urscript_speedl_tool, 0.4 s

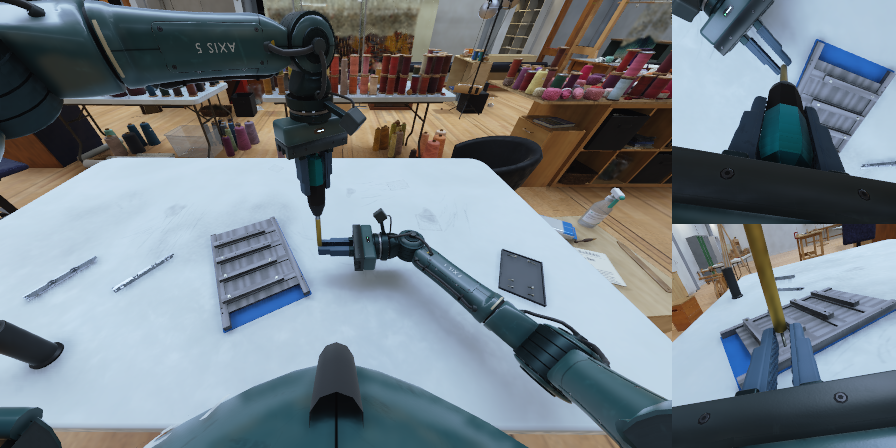R -31 406 367, -100 2 0, 0 0 100, 13. L -39 229 367, 0 100 -1, -82 0 -57, 33. Base. Head 0 42. Camera 491, 0 67 74, 100 0 0

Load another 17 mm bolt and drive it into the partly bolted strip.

speedl(in_tool([-0.002, 0.000, -0.021, 0.00, 0.00, 0.00]), a=5) # right
rq_move(235) # right
speedl(in_tool([-0.002, 0.002, -0.020, 0.00, 0.00, 0.00]), a=5) # left
rq_move(254) # left
set_base([0.000, 0.000, 0.000])
set_head([0.00, 0.00])
